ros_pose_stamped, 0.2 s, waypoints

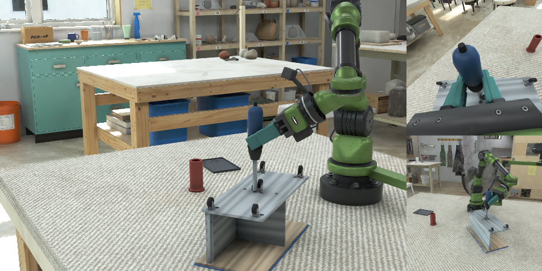R 409 140 243, 57 -63 -53, -74 -67 0, 32. Camera 1087 1149 540, -46 -85 -23, -88 48 -2
pose: {position: {x: 0.4094, y: 0.1400, z: 0.2433}, orientation: {x: 0.799, y: -0.355, z: 0.443, w: 0.199}}
gripper: {position: 0.0324}

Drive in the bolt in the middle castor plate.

pose: {position: {x: 0.4097, y: 0.1393, z: 0.2393}, orientation: {x: 0.799, y: -0.356, z: 0.442, w: 0.198}}
gripper: {position: 0.0002}
